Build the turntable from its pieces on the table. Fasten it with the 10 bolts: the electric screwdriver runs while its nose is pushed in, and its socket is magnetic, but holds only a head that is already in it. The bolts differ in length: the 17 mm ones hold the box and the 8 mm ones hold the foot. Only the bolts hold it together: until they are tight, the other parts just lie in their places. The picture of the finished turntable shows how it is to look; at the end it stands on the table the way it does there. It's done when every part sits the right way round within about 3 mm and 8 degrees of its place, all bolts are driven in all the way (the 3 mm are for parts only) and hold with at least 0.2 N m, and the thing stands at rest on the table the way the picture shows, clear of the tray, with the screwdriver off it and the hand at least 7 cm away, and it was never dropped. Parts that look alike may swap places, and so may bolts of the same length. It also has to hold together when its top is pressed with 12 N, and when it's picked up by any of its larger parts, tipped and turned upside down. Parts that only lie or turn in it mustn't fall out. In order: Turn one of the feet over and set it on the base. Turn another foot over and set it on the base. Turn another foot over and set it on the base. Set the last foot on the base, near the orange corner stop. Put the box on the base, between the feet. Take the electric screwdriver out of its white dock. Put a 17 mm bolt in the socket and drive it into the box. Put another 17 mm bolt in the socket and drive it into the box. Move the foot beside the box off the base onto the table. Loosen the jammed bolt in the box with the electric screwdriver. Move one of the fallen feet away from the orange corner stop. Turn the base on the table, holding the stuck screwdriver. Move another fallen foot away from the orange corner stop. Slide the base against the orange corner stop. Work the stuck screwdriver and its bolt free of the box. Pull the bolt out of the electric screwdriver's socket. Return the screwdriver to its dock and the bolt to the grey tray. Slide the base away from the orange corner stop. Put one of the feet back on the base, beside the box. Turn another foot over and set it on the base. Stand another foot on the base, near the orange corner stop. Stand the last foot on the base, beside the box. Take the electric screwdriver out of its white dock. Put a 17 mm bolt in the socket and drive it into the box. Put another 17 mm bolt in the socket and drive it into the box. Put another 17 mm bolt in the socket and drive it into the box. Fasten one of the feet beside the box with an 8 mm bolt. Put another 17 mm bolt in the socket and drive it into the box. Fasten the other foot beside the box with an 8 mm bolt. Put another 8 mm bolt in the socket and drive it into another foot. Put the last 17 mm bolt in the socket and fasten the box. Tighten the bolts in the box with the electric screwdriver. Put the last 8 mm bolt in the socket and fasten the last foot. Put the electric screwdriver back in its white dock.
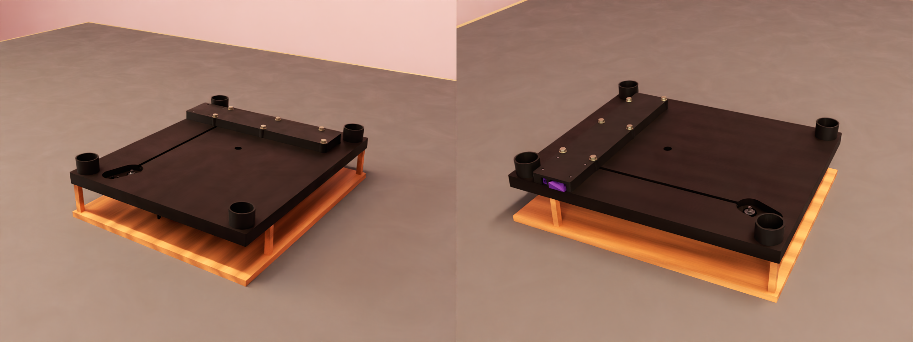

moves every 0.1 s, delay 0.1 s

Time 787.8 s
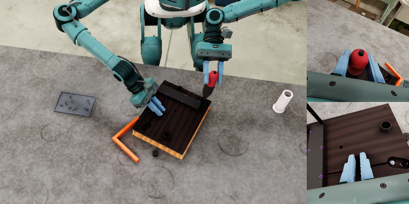C557 R510752401561569462450497414011e422700469 L551705398495543410400491501034e622666471

L512508496
L512508497503497500500
L512508497503497500500
hold
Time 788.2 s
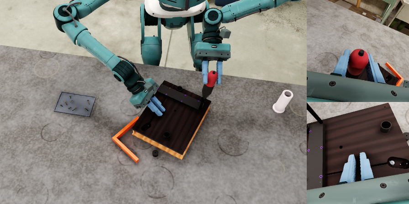C557 R510753401561569462450497413012e422700469 L550705398496543410400492501034e621666471

hold
hold
hold
hold
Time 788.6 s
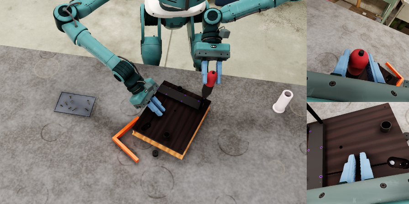C557 R510753401561569462450497413012e422700469 L550705398496543410400493501034e621666471

hold
hold
hold
hold
